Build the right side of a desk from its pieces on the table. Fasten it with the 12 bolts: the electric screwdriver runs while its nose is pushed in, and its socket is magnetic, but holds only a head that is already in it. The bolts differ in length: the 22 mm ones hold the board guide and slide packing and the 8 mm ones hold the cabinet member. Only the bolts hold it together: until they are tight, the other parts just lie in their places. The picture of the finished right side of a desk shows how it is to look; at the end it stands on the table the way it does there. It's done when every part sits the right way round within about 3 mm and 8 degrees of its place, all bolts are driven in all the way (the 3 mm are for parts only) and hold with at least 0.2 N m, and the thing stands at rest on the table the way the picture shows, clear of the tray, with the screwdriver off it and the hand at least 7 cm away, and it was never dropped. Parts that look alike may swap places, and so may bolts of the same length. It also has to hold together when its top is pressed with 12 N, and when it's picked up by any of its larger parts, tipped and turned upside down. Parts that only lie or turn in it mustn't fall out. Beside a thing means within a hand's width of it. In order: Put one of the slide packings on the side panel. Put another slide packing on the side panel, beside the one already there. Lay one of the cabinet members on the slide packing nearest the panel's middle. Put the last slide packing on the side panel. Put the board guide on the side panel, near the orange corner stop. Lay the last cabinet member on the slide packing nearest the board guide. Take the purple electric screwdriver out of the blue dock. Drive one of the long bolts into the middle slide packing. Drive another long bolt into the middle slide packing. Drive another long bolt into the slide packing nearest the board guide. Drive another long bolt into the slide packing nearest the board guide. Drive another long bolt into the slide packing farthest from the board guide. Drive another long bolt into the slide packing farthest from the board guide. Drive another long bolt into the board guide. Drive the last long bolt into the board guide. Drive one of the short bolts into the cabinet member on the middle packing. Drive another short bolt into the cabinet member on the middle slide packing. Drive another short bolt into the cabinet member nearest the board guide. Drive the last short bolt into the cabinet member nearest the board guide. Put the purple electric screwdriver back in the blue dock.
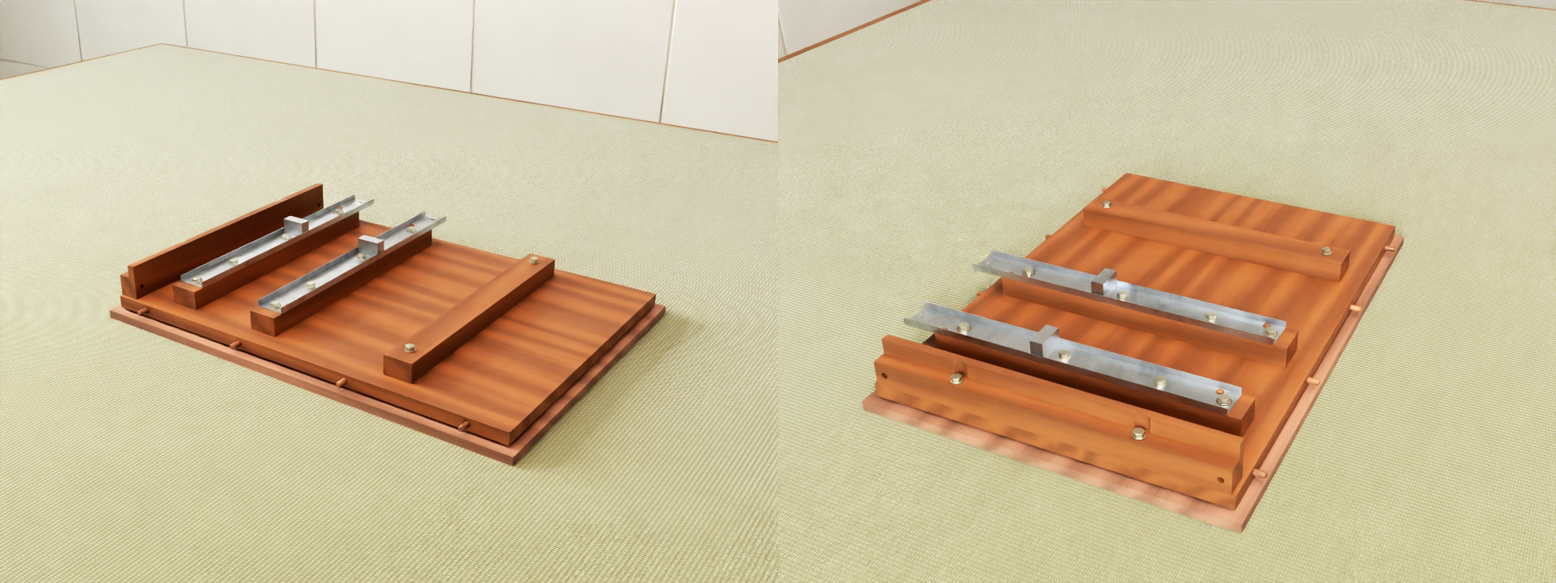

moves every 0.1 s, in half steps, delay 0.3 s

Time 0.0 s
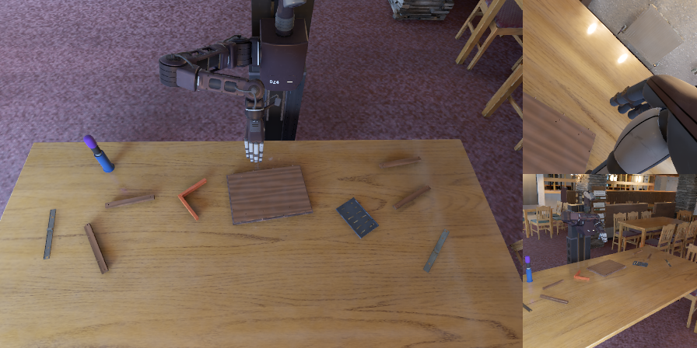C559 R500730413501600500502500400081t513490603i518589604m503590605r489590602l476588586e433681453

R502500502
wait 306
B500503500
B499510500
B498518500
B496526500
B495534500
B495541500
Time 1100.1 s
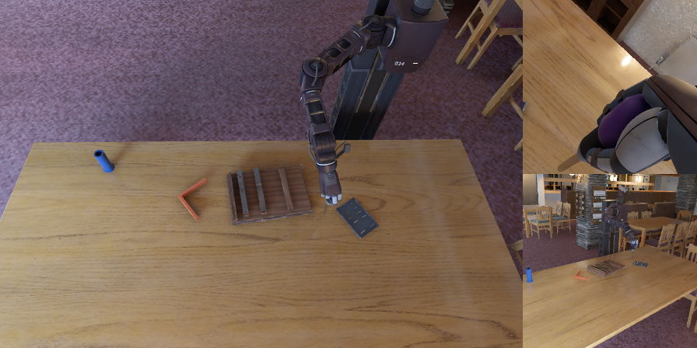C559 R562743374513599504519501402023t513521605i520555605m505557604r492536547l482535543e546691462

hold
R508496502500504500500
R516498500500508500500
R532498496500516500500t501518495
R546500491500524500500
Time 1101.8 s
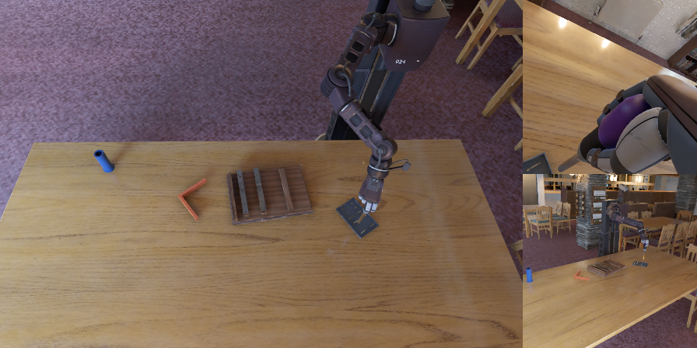C559 R596746366512599494455500411023t513521605i520555605m505557604r492536547l482535543e566688447

R514540502e524520490
R506530502
R502516502
hold
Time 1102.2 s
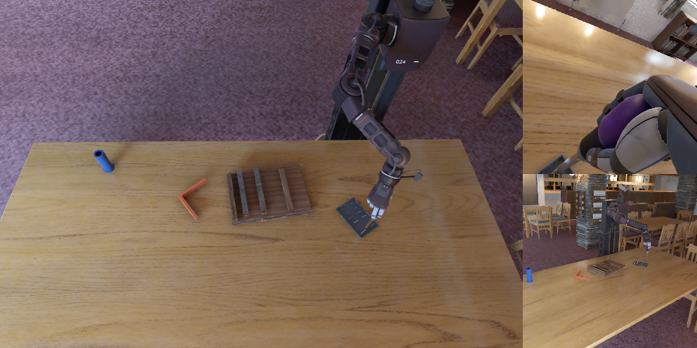C559 R602754364512599492445500417023t513521605i520555605m505557604r492536547l482535543e574693443

hold
hold
hold
hold
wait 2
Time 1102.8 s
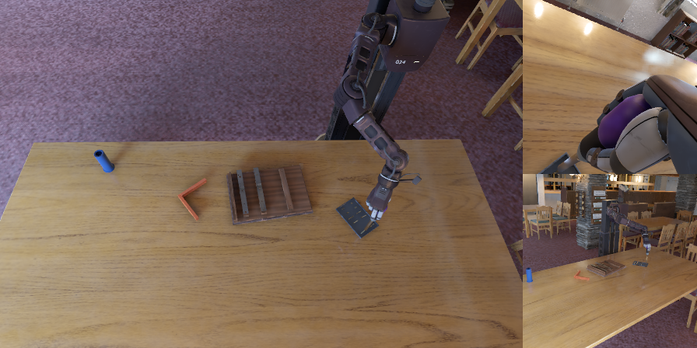C559 R602756364512599492445500417022t513521604i520555605m505557604r492536547l482535543e574694443

hold
hold
hold
Rt501518494
hold
hold
hold
Rt500517495
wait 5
Rt501517495
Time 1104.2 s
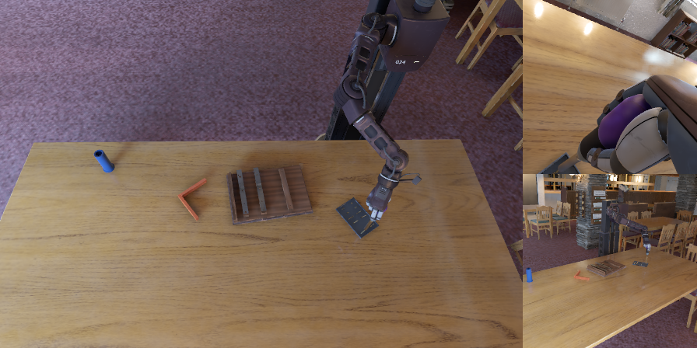C559 R602756364512599492445500417023t513521604i520555605m505557604r492536547l482535543e574694443

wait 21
Rt502517495
hold
hold
hold
R504498504
R504500506
R506504506
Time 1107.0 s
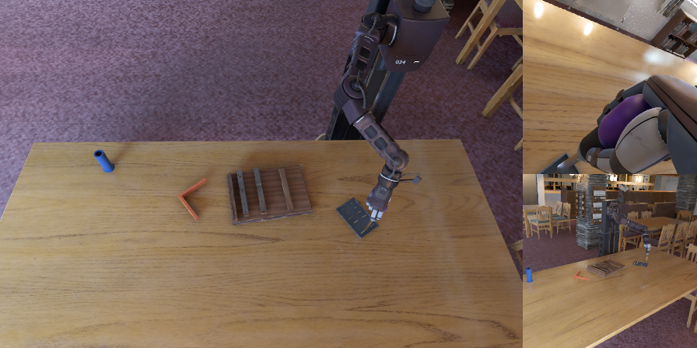C559 R602756364512599492445500417023t514521604i520555605m505557604r492536547l482535543e574694443

R506506506t501518495
R508506506
R506506508
R504504506
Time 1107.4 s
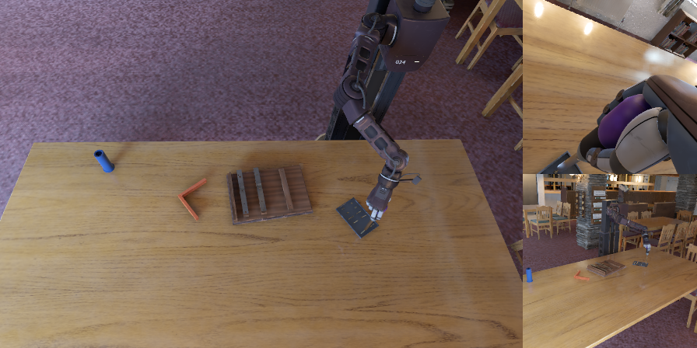C559 R602758365512599492445500417023t514521604i520555605m505557604r492536547l482535543e574695443

R504504504
R504502502
R502502502
R500502502
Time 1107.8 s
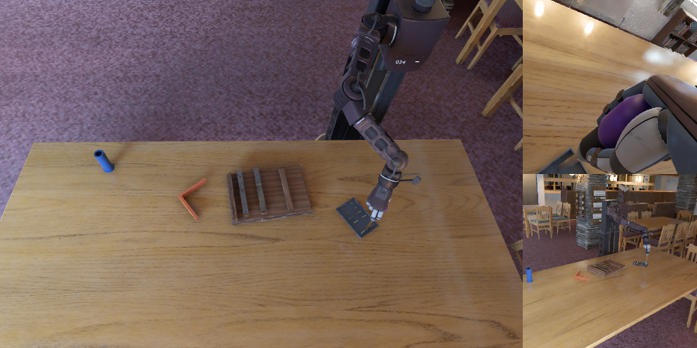C559 R603759365512599492445500417023t514521604i520555605m505557604r492536547l482535543e575695443

hold
R502500504
R502500502
R502500502
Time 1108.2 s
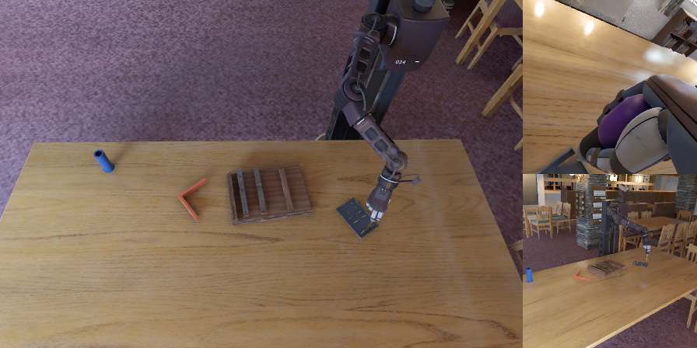C559 R603760365512599492445500417023t514521604i520555605m505557604r492536547l482535543e575696443

R502500502
R502500504t500517494
Rm500492497
R500500502t500517495
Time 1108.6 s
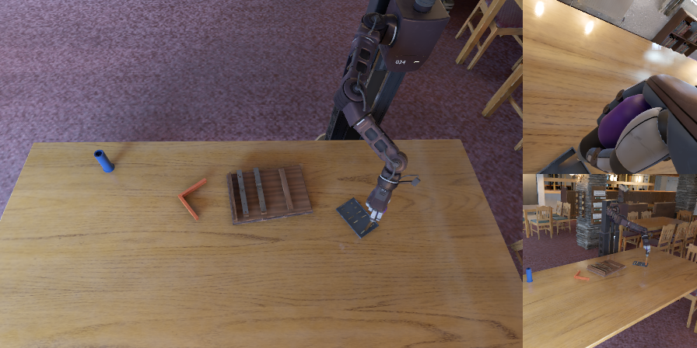C559 R603761365512599492445500417023t514521604i520555605m505557604r492536547l482535543e575697443

R502496502
R502496502
hold
Rt501518495
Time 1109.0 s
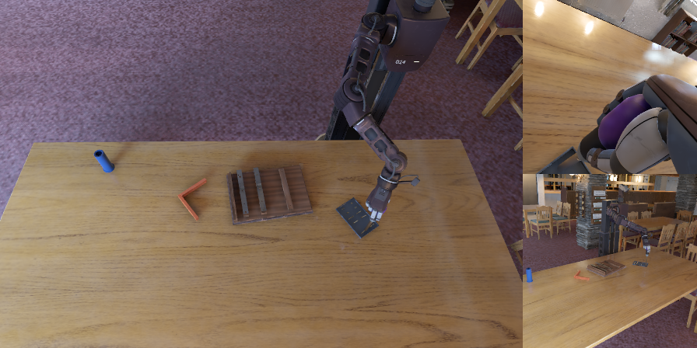C559 R603761366512599492445500417023t513521604i520555605m506557604r492536547l482535543e575697443

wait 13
R502496502500498500500
R502496508500484500500
R502498514500470500500
R506498518500460502500
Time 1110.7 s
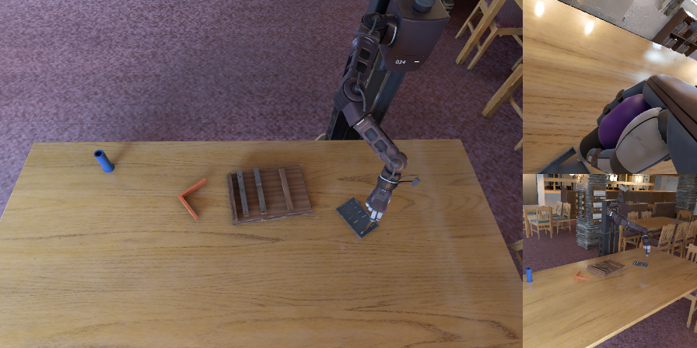C559 R603761366512599492445500417023t513521604i520555605m506557604r492536547l482535543e575697443

R504498520500458500500
R506496520500456500500m499491497
R506498518500458500500
R504498514500460500500
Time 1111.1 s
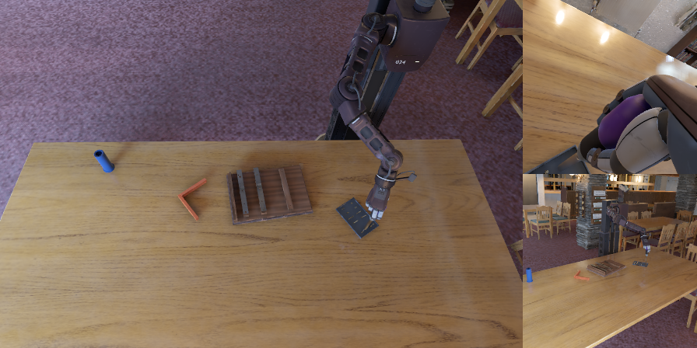C559 R604761368512599495463500407023t513521604i520555605m506557604r492536547l482535543e569696446

R498498510500462500500
R492498502500464500500e488492506
R486498492502468500500
R482498486502472500500
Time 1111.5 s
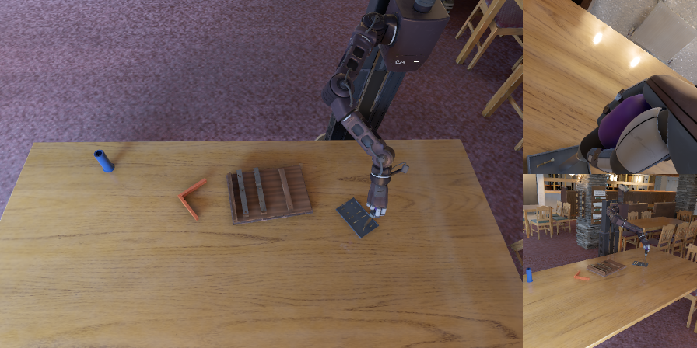C559 R605761371513599498490500401022t513521604i520555605m505557604r492536547l482535543e564696448

R480498486500472500500
R478498488498472500500
R478498488498470500500
R482498486500470502500
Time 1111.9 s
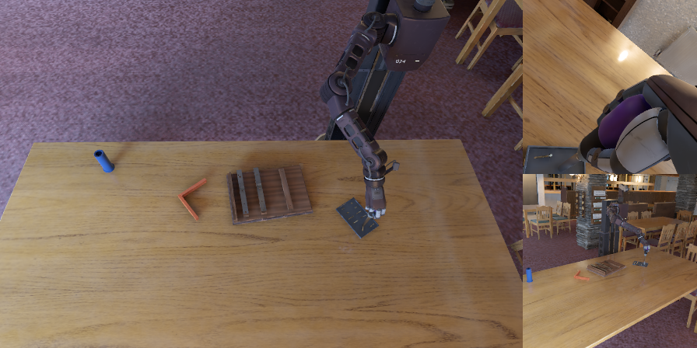C559 R602761369513599502511501401022t513521604i520555605m505557604r492536547l482535543e564695448

R482498486500470502500
R482498486500472500500
R484498488498474500500
R496498486498482502500
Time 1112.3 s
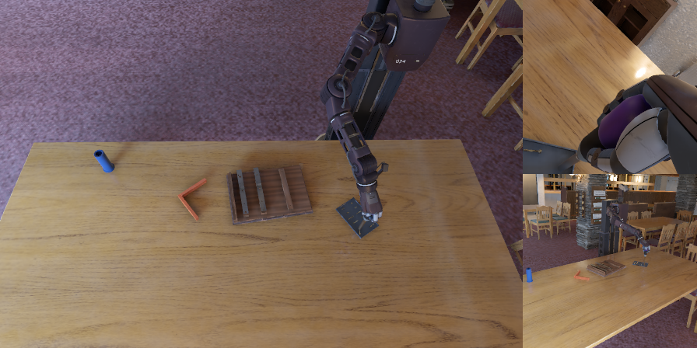C559 R597761366513599505530501405022t513521604i520555605m505557604r492536547l482535543e566699448

R506498486498492502500
R508498490
hold
hold
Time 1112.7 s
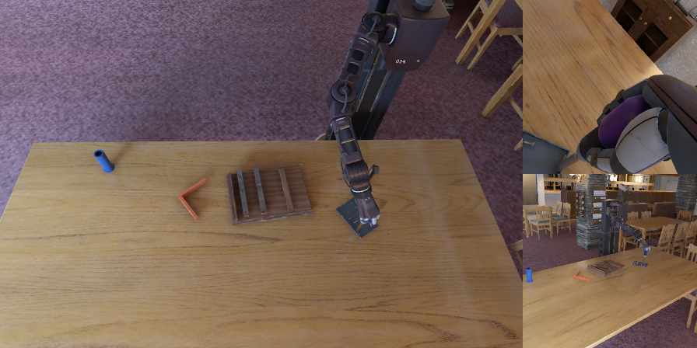C559 R595761363512599506544500410022t514521604i520555605m505557604r492536547l482535543e573702445

hold
hold
hold
hold
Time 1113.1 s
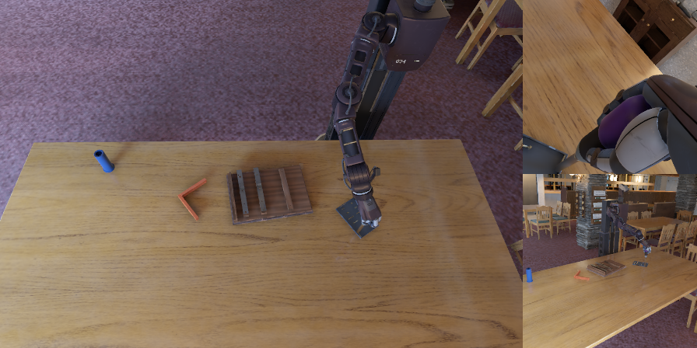C559 R595761362512599507544500410022t514521604i520555605m505556604r492536547l482535543e574703445

hold
Rt499518494
hold
hold
Rt499518495
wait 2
Ri498493499
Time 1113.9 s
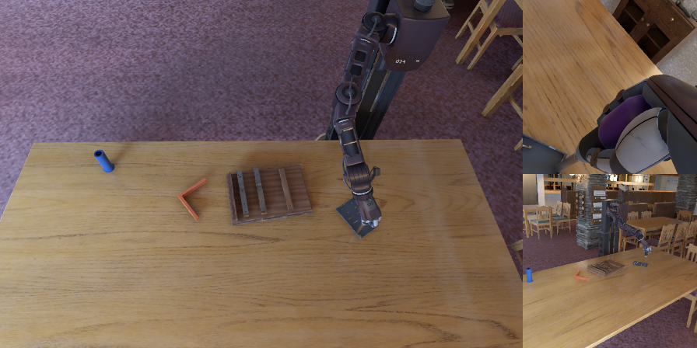C559 R595761362512599506544500410022t514521604i520555605m505556604r492536547l482535543e574703445

hold
hold
Rt499518495
hold
hold
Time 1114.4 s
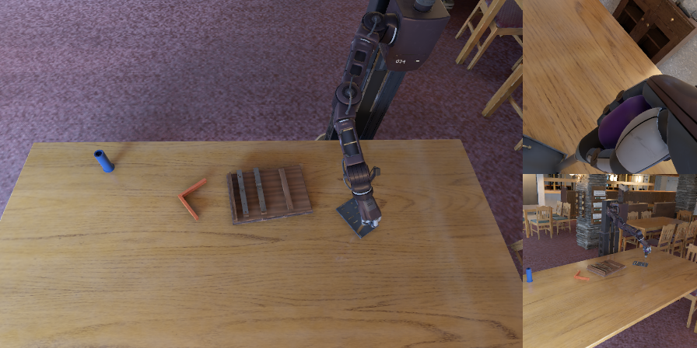C559 R595761362512599506544500410023t513520604i520555605m505556604r492536547l482535543e574703445

Rt498518495
hold
hold
hold
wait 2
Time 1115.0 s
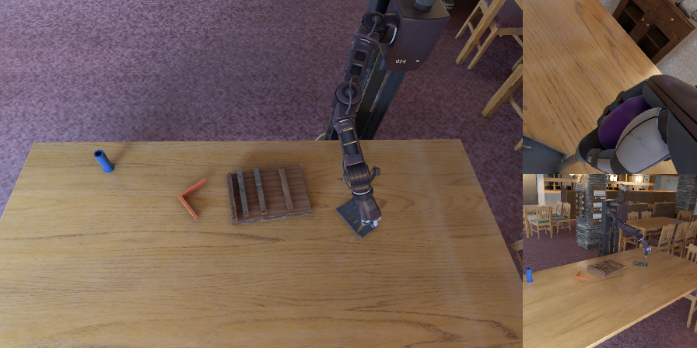C559 R595761362512599506544500410023t513520604i520555605m505556604r492536547l482535543e574703445

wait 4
Rm501493498
hold
hold
Rm500492497
hold
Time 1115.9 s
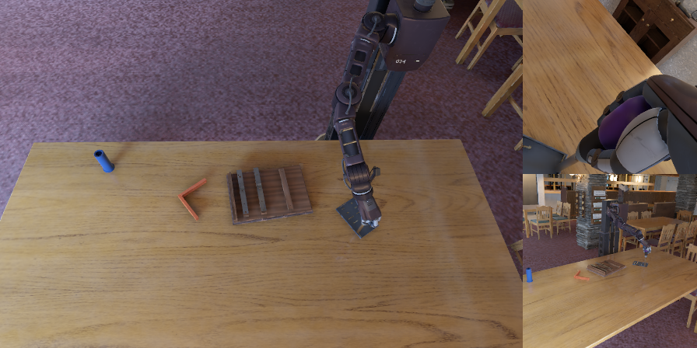C559 R595761362512599506544500410023t513520604i520555605m506557605r492536547l482535543e574703445

hold
hold
hold
hold
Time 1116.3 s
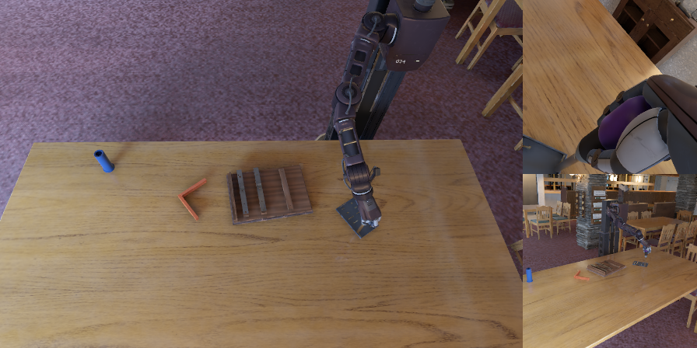C559 R595761362512599506544500410023t513520604i520555605m506557605r492536547l482535543e574703445

hold
hold
hold
Rt500518495m499492497
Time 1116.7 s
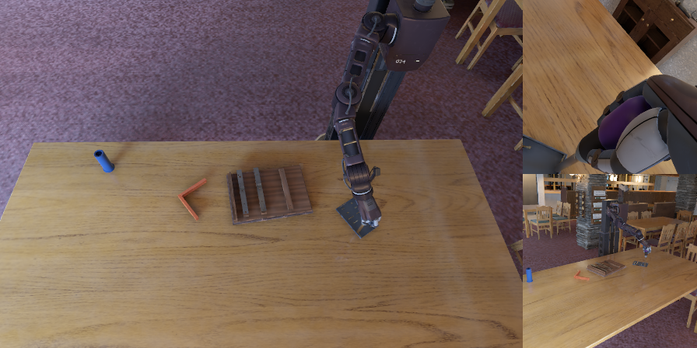C559 R595761362512599506544500410023t512520604i520555605m506557605r492536547l482535543e574703445

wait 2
R502498502
R502496502
R502492502
R502490500
R502488500i499493498
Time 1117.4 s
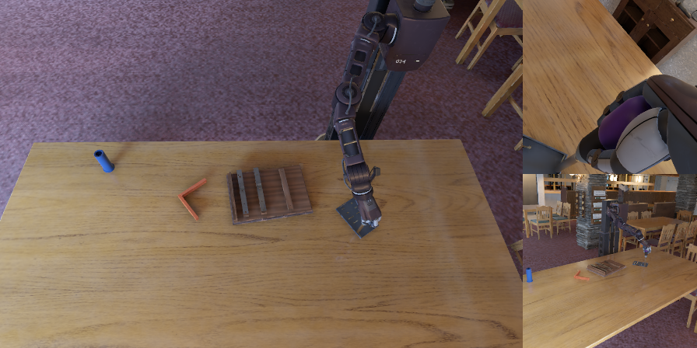C559 R596761362512599506544500410023t513520604i520555605m505557605r492536547l482535543e574703445

R502488502
R502488504
R500488504
hold
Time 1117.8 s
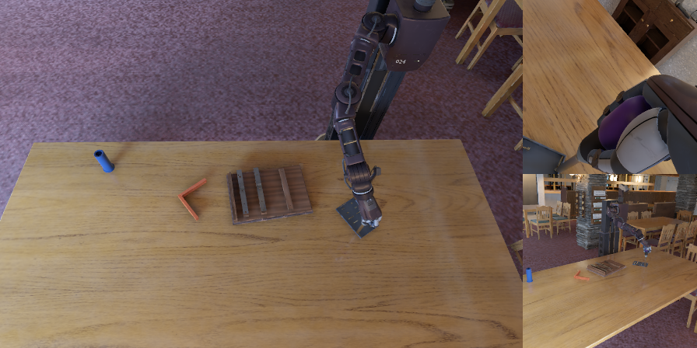C559 R596760362512599506544500410023t512520604i520554605m505557605r492536547l482535543e573702445

R502494502
Rt501518495
hold
hold
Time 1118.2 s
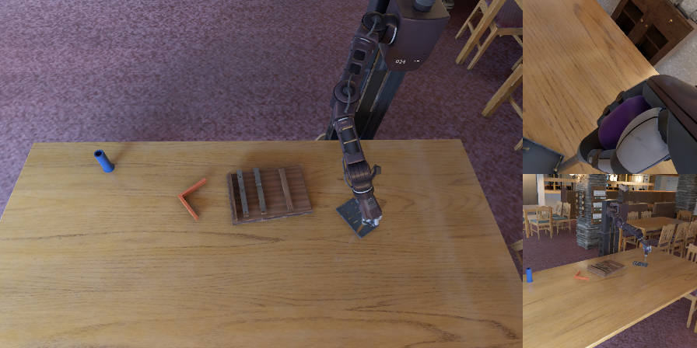C559 R595759362512599506544500410023t512520604i520554605m505557605r492536547l482535543e572701445

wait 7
Rt502518495
hold
hold
hold
hold
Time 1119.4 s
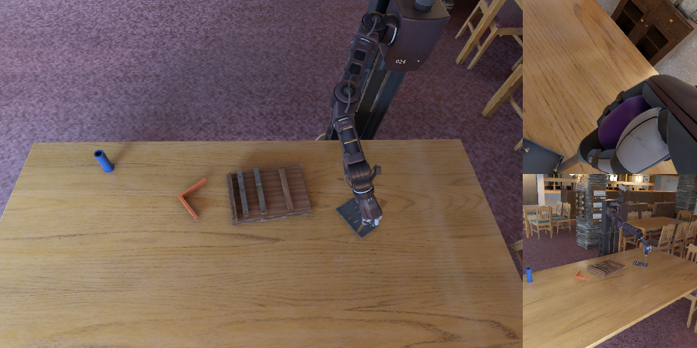C559 R595759362512599506544500410023t513520604i520555605m505557605r492536547l482535543e572701445

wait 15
Ri499493497
hold
hold
Ri499493498
hold
hold
hold
hold
hold
hold
hold
hold
R502490502
R502480502
R502464502
R502448500
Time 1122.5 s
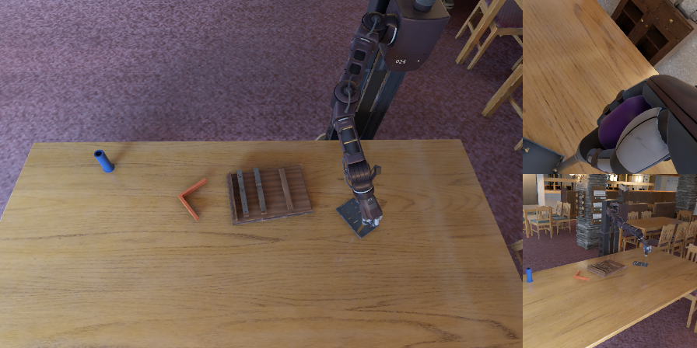C559 R595759362512599506544500410023t513521604i520555605m505557605r492536547l482535543e572701445

R504450500498500502500
R504466498
R506498500498500504500t501517495
R506524498
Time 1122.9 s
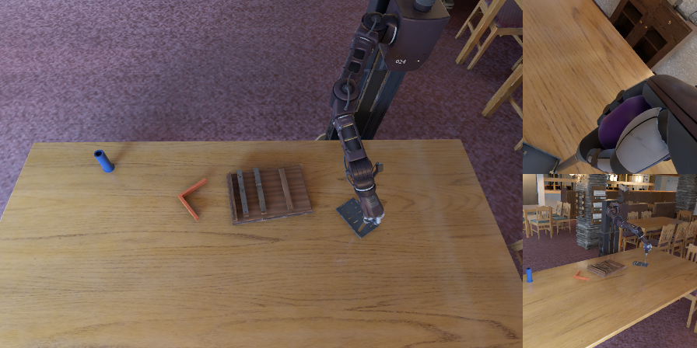C559 R595751362512599505544500410023t513521604i520555605m505557605r492536547l482535543e570697445

R504538498
R502536500
R502524502
hold
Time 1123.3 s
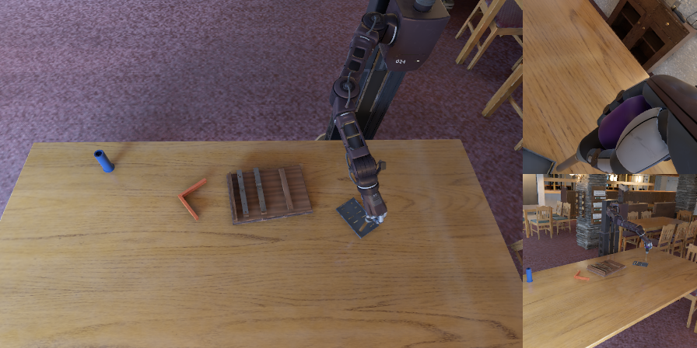C559 R596753361510599505544500410023t513521604i520555605m505557605r492536547l482535543e572699445

hold
hold
hold
hold
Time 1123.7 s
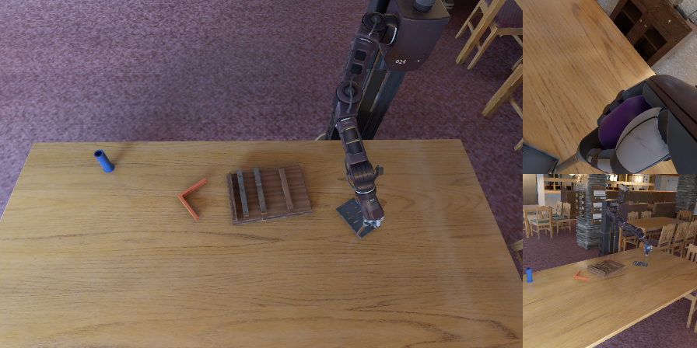C559 R596758361510599505544500410023t513521604i520555605m505557605r492536547l482535543e574701444

Rm500491496
hold
Re500516504
Re502526504
Re504530506
Re508526504
Re512526504
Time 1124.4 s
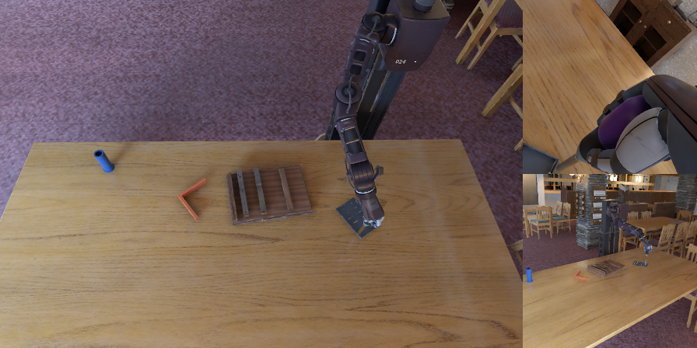C559 R596757361510599505544500410023t513521604i520555605m505557605r492536547l482535543e574703445

Re514524504
Re514524502
Re516522502
R502496502e520520502
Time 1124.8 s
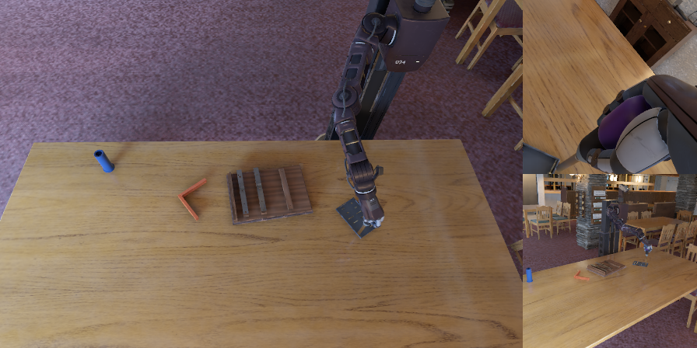C559 R596757361510599505544500410023t513521604i520555605m505557605r492536547l482535543e576709446

Re522518500
Re524518500
Re524516500
hold
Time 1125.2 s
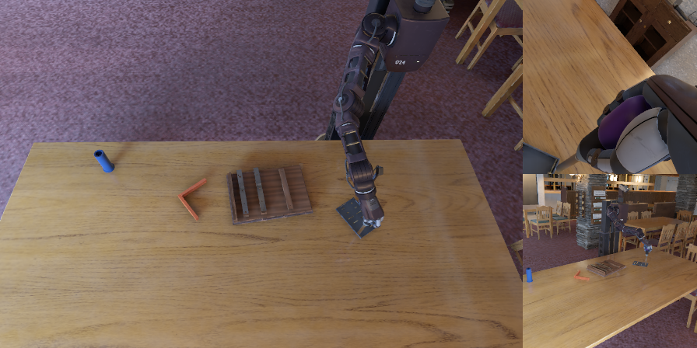C559 R596758361510599505544500410022t513521604i520555605m505557605r492536547l482535543e579713446

hold
hold
hold
hold
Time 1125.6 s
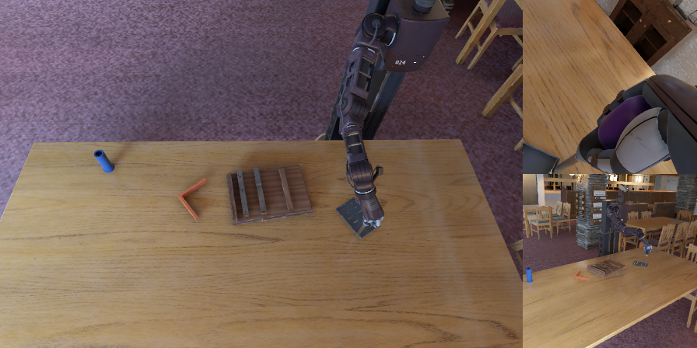C559 R596758361510599505544500410022t513521604i520555605m505557605r492536547l482535543e582715446

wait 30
Rt502517495
hold
hold
Rt501517495
hold
hold
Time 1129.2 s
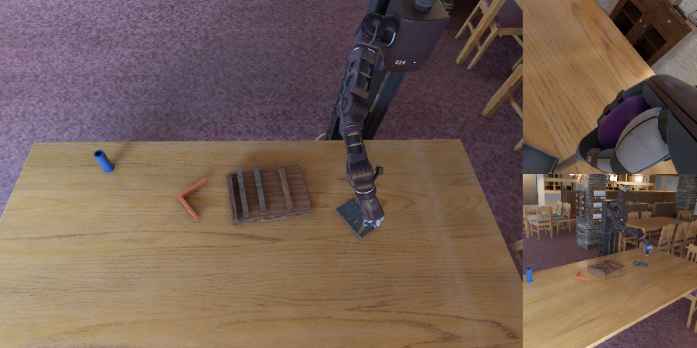C559 R596758361510599505544500410022t513521604i520555605m505557605r492536547l482535543e582715446

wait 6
Rt500517495
hold
hold
hold
hold
Rt501517495
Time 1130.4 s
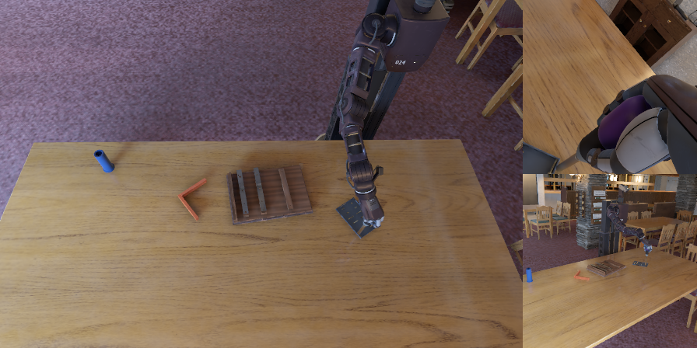C559 R596758361510599505544500410022t513521604i520555605m505557605r492536547l482535543e582715446

R504496506498498502500
R502496508496496500500
R500498512494492500500
R496496518490484498500
R496498522488478498500
R494498530482472498500
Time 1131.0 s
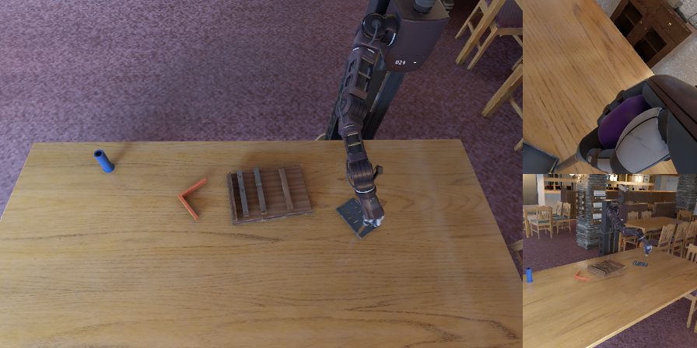C559 R596758362510599502547497412022t513521604i520555605m505557605r492536547l482535543e581717447

R494500532480468498500
R493502536478466500500
R495502534478466500500
R493504534478468500500
